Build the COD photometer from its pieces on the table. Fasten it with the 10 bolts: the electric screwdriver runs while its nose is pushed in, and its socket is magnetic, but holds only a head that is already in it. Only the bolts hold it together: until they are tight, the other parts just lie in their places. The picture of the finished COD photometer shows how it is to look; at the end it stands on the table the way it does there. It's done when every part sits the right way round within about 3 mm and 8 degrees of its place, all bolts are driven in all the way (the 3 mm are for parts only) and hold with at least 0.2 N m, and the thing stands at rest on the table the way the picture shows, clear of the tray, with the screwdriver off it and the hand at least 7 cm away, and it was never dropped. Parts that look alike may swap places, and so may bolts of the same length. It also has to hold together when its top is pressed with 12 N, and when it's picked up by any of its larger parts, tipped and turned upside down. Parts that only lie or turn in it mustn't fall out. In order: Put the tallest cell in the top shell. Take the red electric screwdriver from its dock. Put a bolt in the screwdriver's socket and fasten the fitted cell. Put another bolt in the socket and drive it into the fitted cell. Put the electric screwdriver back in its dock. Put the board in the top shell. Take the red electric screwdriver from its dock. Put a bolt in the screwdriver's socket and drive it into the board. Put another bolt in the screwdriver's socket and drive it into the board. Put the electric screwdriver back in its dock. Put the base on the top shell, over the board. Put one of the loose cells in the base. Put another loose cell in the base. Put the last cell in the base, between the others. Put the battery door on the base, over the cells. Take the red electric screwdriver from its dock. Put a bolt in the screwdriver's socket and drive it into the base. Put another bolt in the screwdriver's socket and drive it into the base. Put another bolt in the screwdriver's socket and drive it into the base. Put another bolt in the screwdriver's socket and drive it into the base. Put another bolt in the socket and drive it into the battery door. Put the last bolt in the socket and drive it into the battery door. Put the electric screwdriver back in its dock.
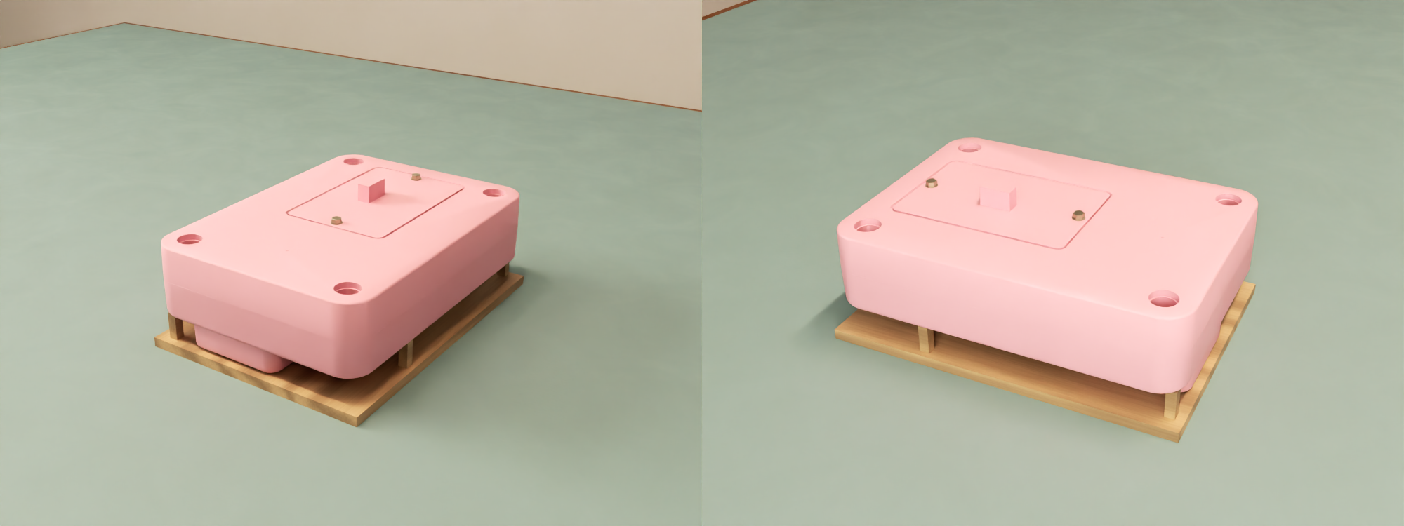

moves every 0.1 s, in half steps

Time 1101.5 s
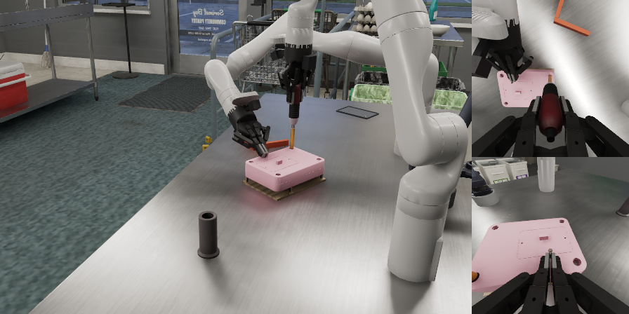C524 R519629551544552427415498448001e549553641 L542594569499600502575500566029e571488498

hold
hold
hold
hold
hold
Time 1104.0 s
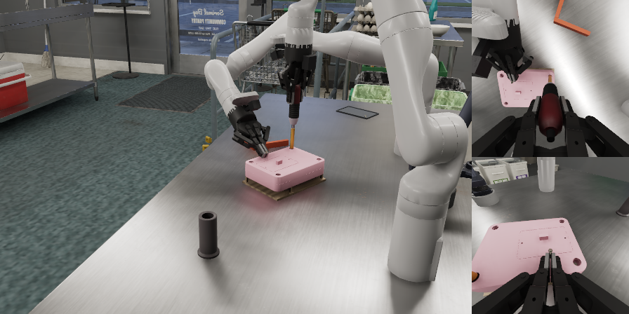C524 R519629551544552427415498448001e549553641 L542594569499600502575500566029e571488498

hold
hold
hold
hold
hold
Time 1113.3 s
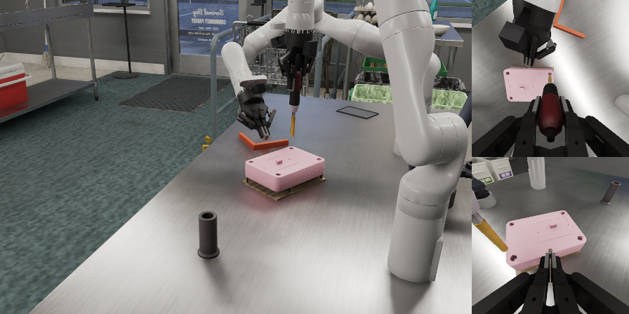C524 R522621571527557422406499467001e562540657 L542583569499600503575499566029e572487496

R522516597506532502500 L482486491522500502500
R518524576504526501500 L474492484530500504500
R513524557503520500500 L473496483533502504500
R512524543503514500500 L469498480536502503500e516468423
R508520538502512501500 L467496481539500503500
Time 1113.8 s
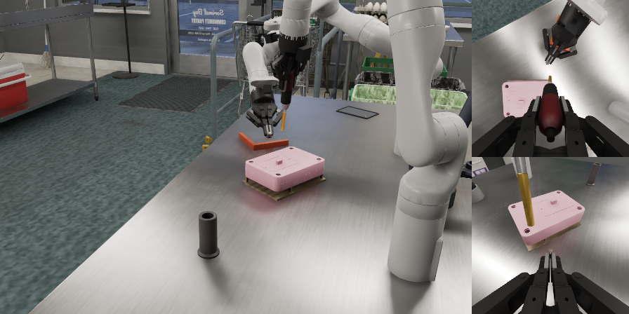C524 R525627587512559420401499485001e578535672 L536583566497596527576485563029e573479478

R505516525500508500500 L467498481537498505500
R503510513500504500500 L475516493525500504500
L490532510
R500500500 L496538517
L499528514
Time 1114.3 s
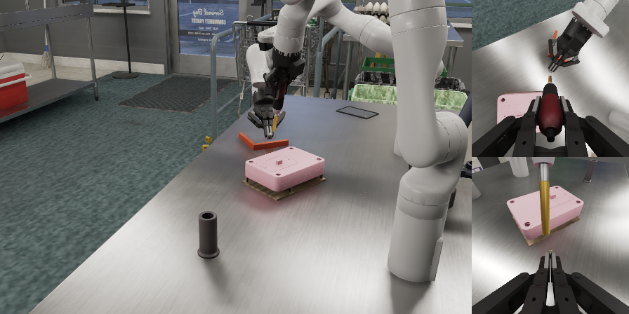C524 R526629590508559420401498489001e581536675 L531588565494590544577476560029e572477473

L499516507
hold
hold
hold
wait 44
R503500497497500503500
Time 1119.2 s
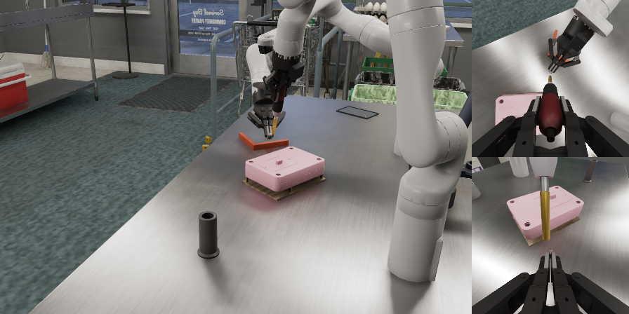C524 R526629590508559420401498489001e581536675 L531590566494590544577476560029e571478474

R508498491491496511500
R513498487486492517500
R510496488489490520500
R502494488494490521500
R499492492498490519500
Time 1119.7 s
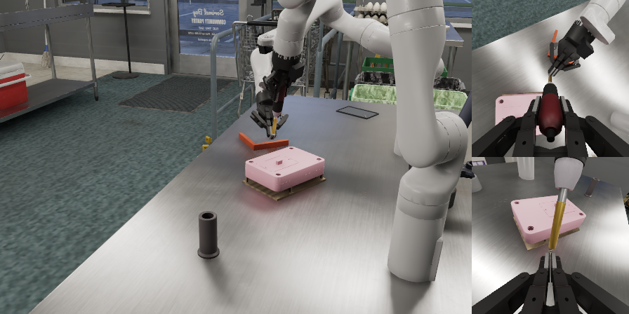C524 R528628587506554416403483483001e584540680 L531590566494590544577476560029e571478474

R498492496500492516500e504496501
R498492499500496510500
R500492497
R498496499
R497496497 L500500500501490496500
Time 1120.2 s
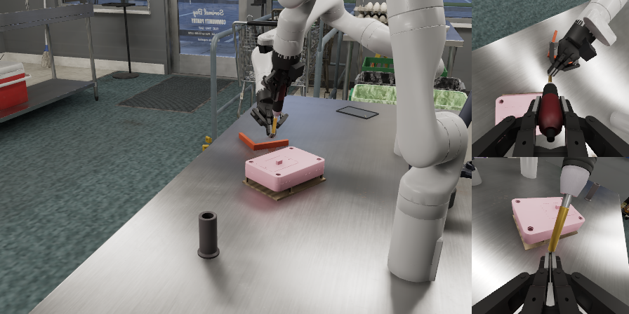C524 R527627587505554416405476479001e585540680 L531590566494590544576476560029e571478474

R497498497500500497500 L500502500503466484500e521500515
R497498497 L500502500503444474500e540502527
R497498497500502497500 L502500501503434471500e546504532
R498498499499502494500 L503500503501434470500e546506535
R500498500 L502502504502454478500
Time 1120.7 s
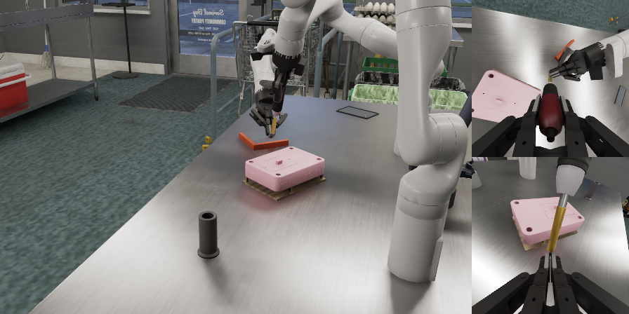C524 R527627587506554416404479480001e584540679 L531590566493590543530461587029e580478479

R500498500500502497500 L502502501500504500500
R501498498501502496500 L502502501498546522500e471496482
R501498498501504493500 L500502500497564529500e454496471
R501498498501504493500 L500502500496568530500e451498471
R503498500499504492500 L500502500497568529500e450500473
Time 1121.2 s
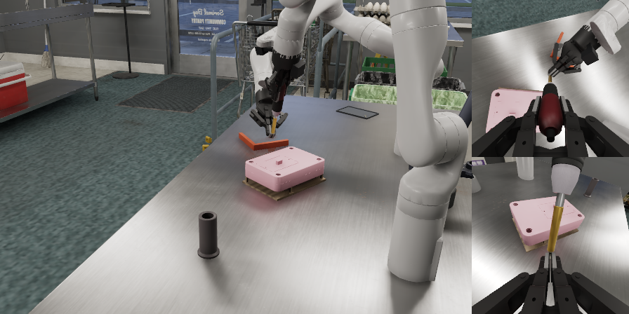C524 R527627587506555417403484483002e583539678 L531590566494590543571474565029e574478476

R503496500500504490500 L500502500498570532500e451500471
R501498498499504489500 L500502500498572532500e449504474
R501498498502504488500 L500502500496572530500e445506476
R503498500500504490500 L500502500498570532500e440508472
R503498500500506490500 L500500500498570532500e439512471
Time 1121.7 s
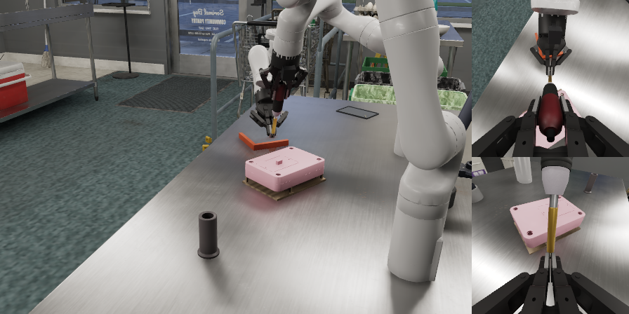C524 R528626587508555417401494486001e582537676 L531590566494589544600502508029e562479468

R502498501499506492500 L499500502498552522500e447512480
R503498500501504493500 L497500500501518506500
L500500503501490493500
L502500501502476488500
L502500501500476490500
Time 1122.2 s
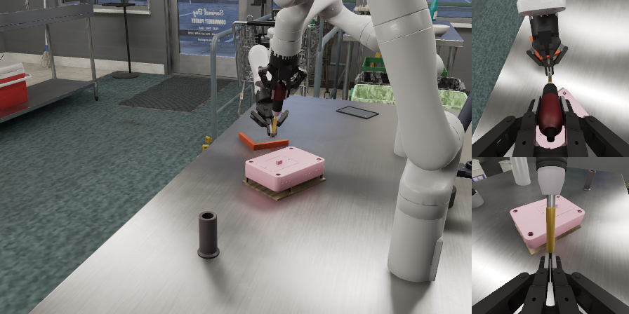C524 R528626587508555417401498489001e582536676 L531590566496589545600503503029e556480466

hold
hold
L499500502501500498500
hold
hold
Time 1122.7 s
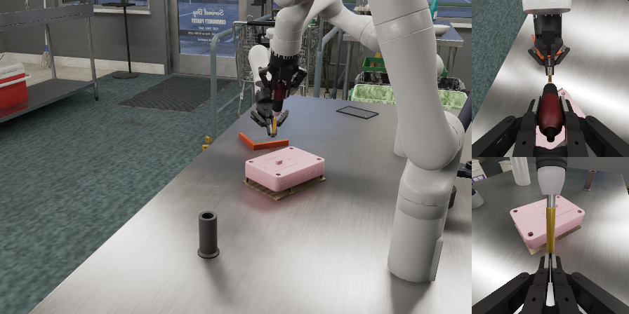C524 R528626587508555417401498489001e582536676 L530590566496590544600501507029e556480466

L500500500
hold
hold
hold
hold
hold
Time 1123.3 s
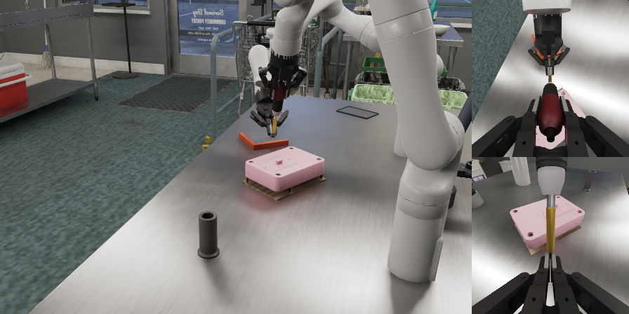C524 R528626587508555417401498489001e582536676 L530590566496590544600501507029e557480466

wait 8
R500500500500500500514
R500500500500500500504
hold
hold
hold
